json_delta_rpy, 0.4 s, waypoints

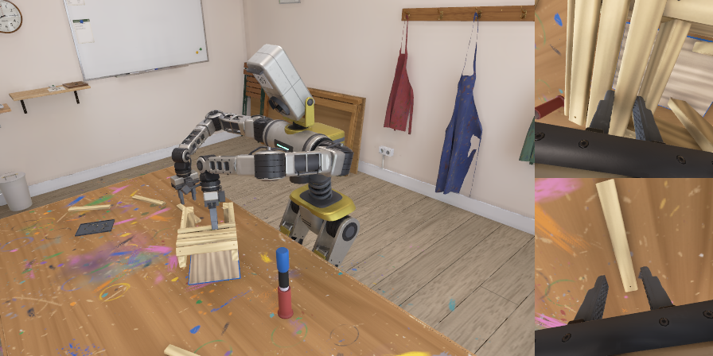R 378 -367 87, 0 0 -100, -100 -6 0, 46. L 438 38 177, 14 28 -95, -42 -85 -32, 27. Base. Camera 879 1106 868, -48 -77 -42, -83 55 -6

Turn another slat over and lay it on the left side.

{"right": {"position": {"x": 0.1, "y": 0.0, "z": -0.1}}, "left": {"position": {"x": 0.0, "y": -0.1, "z": -0.1}, "rotation": {"roll": 0.1, "pitch": 0.1, "yaw": -0.2}, "grip": 0.38}}
